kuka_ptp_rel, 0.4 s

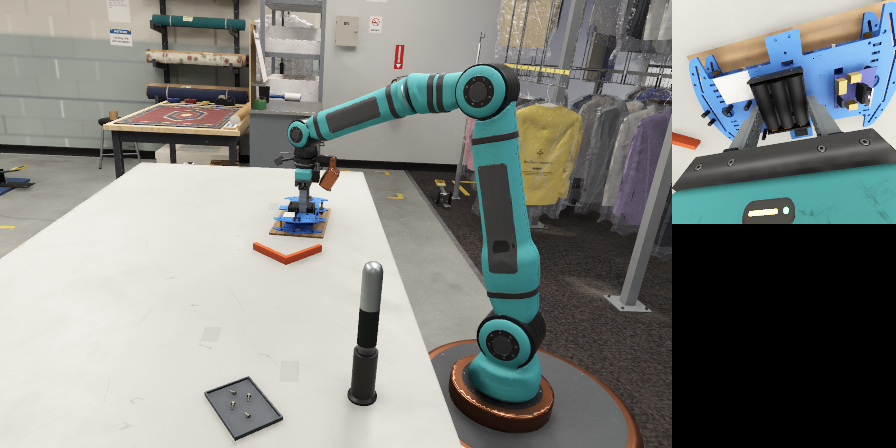R joints 44 10 102 0 68 149, 546 -468 59, -2 1 -100, -21 -98 0, 60. Base. Camera 688 991 534, -16 -93 -34, -99 15 5

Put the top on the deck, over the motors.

PTP_REL {A1 0.15, A2 -0.25, A3 0.31, A4 0.01, A5 -0.07, A6 -0.16}
GRIP(50.4)
